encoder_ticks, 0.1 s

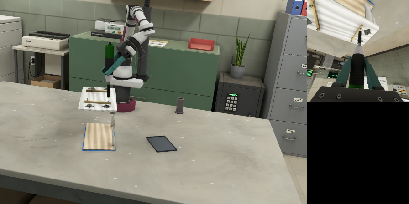R joints -27 24 81 -70 82 68, 494 63 333, 46 -54 -71, 76 65 0, 36. Camera 1778 473 669, -94 -15 -32, -19 98 9
1743,2325,2972,1247,2984,2823,36

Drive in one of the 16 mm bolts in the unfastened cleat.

1756,2271,3029,1249,2971,2823,0
